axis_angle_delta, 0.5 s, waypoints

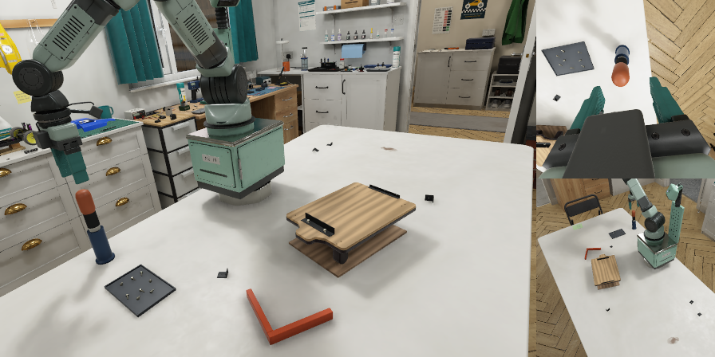R -93 -481 246, 0 0 -100, -100 5 0, 70. Camera 717 -763 517, -57 71 -41, 80 59 -8

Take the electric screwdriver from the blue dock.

position: 0.5 0.1 -1.5; rotation: -0.15 0.11 0.98 0.5; gripper: 5.8
